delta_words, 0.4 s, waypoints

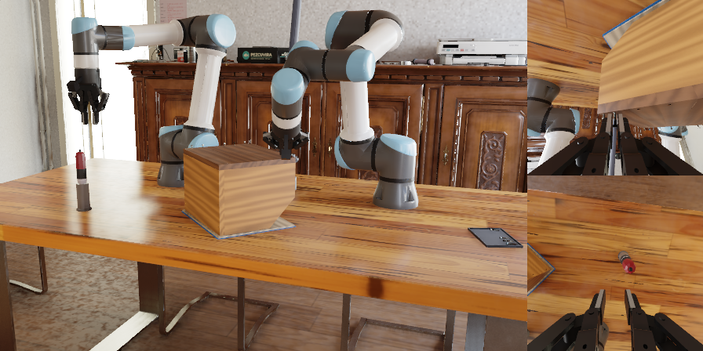R -541 189 1676, 0 100 0, -97 0 23, 27. L 63 258 1483, 2 69 72, -100 0 3, 6. Camera 491, 0 22 98, 100 0 0

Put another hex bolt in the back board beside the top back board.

R tipaway 0 L left 1 down 1 open 15
